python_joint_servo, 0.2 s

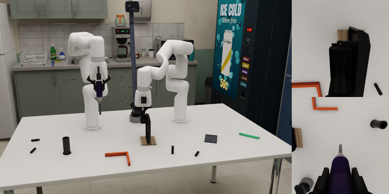R joints 15 -29 -5 120 -2 89 13, 380 -289 377, 0 0 -100, -5 -100 0, 35. L joints 45 2 4 121 1 56 -139, 366 -27 190, -1 -2 -100, 13 99 -2, 0. Camera 1999 -380 785, -94 21 -28, 22 98 0
right.servo_j([0.254, -0.509, -0.089, 2.087, -0.043, 1.562, 0.226])
right.gripper.move(0.035)
left.servo_j([0.780, 0.036, 0.076, 2.114, 0.017, 0.983, -2.426])
left.gripper.move(0.000)

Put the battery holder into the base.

right.servo_j([0.254, -0.509, -0.089, 2.084, -0.043, 1.565, 0.226])
right.gripper.move(0.000)
left.servo_j([0.780, 0.038, 0.076, 2.116, 0.017, 0.979, -2.426])
